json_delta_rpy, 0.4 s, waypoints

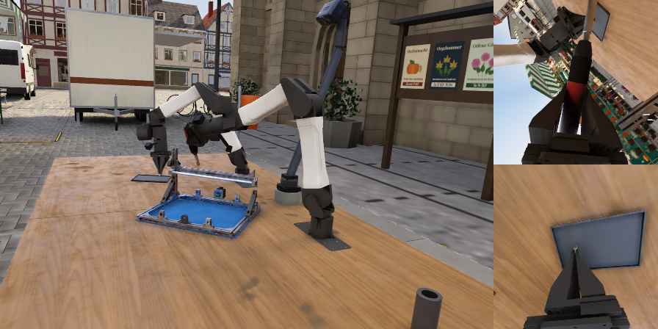R 394 -400 30, -3 19 -98, 92 -38 -11, 2. L 319 -184 203, 55 -80 -24, 54 55 -63, 31. Camera 655 1112 408, -39 -90 -21, -92 39 5

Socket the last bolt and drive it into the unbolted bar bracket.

{"right": {"position": {"x": -98.1, "y": 63.1, "z": 10.5}, "rotation": {"roll": 26.1, "pitch": -5.2, "yaw": -2.3}, "grip": 0.00}, "left": {"position": {"x": 0.1, "y": 0.1, "z": 0.0}, "rotation": {"roll": 0.0, "pitch": 0.0, "yaw": 0.1}, "grip": 0.28}}
